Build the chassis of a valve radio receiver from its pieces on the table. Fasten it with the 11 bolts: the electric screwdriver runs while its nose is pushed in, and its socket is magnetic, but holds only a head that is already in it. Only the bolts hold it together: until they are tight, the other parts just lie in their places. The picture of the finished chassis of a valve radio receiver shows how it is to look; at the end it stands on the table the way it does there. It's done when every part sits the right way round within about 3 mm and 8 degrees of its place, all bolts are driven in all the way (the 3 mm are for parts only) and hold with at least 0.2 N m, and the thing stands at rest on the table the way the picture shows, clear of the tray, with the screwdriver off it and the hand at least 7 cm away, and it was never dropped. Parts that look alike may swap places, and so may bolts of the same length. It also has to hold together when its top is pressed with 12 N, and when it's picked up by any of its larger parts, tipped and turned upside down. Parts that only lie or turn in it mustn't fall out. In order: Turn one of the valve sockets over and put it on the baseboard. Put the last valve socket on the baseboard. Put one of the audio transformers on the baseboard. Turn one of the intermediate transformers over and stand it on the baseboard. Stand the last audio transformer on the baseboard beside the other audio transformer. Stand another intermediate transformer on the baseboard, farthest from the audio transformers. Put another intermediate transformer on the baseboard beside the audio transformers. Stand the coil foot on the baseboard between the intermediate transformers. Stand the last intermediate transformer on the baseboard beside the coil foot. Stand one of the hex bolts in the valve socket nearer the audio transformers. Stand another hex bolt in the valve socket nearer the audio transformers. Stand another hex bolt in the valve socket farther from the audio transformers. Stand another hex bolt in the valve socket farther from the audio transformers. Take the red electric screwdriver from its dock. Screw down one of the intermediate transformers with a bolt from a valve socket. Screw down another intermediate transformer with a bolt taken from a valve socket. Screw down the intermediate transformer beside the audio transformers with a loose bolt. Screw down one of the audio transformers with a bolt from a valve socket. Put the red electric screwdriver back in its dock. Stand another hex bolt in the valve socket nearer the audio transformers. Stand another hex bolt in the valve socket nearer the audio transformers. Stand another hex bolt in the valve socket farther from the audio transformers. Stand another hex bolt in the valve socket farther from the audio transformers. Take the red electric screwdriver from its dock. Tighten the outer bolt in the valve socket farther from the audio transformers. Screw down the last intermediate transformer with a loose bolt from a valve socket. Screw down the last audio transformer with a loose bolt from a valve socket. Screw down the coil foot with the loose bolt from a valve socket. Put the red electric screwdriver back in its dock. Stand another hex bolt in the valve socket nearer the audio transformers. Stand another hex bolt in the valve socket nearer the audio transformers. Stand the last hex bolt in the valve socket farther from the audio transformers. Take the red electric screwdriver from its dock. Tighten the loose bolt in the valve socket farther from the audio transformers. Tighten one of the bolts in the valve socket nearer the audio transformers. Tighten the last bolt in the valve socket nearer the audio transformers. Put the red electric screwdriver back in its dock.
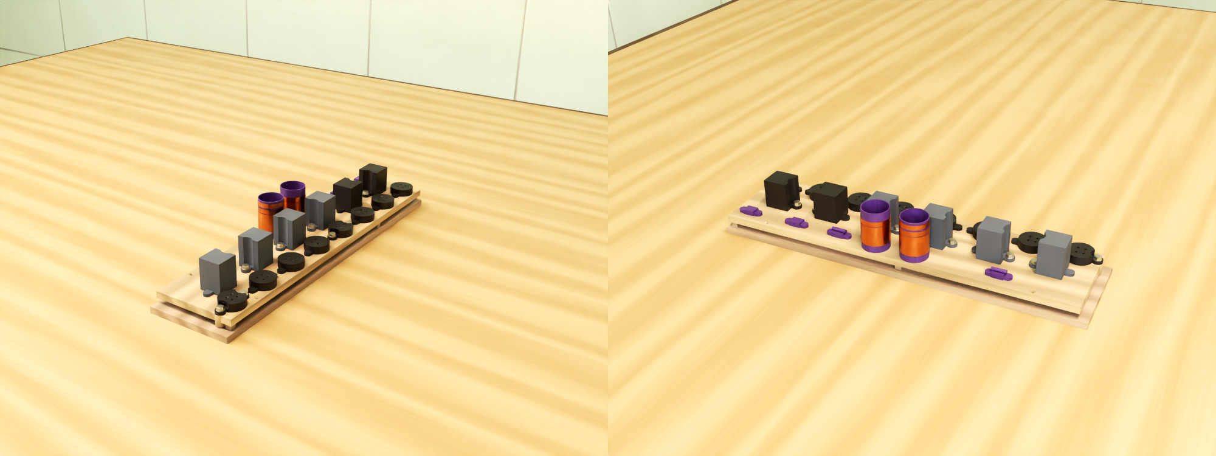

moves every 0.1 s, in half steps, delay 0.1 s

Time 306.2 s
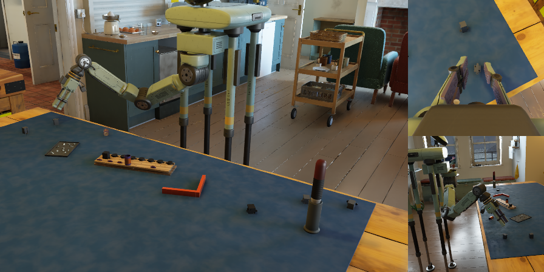C522 R324654722448580470448498585034e425656763

R496542507
R499538498
R501530496
R501516498
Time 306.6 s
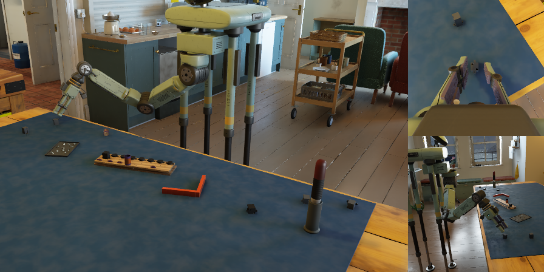C522 R323663723448580470450500587034e429662761

hold
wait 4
R500502500
hold
hold
